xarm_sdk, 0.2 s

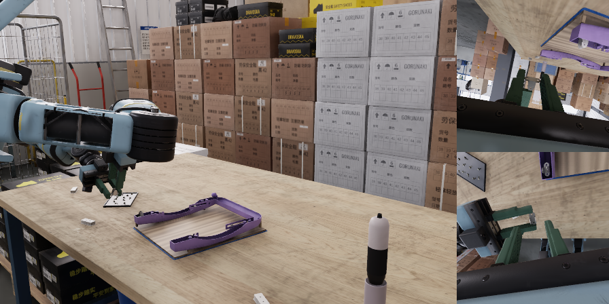R 407 -107 170, 4 42 -91, -8 -90 -42, 38. L 411 -77 124, -8 -90 -42, 100 -8 0, 25. Base. Camera -189 -1209 514, 67 71 -22, 72 -69 -2
right.set_servo_cartesian([406.9, -107.4, 170.4, -155.0, 0.1, -5.2])
right.set_gripper_position(296)
left.set_servo_cartesian([410.7, -76.8, 124.3, -179.8, 65.1, 85.4])
left.set_gripper_position(195)
base.move(0.0, 0.0, 0.0)

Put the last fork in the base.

right.set_servo_cartesian([407.6, -106.5, 165.4, -155.1, 0.1, -5.2])
right.set_gripper_position(273)
left.set_servo_cartesian([410.5, -76.8, 124.3, -179.7, 65.1, 85.4])
left.set_gripper_position(177)
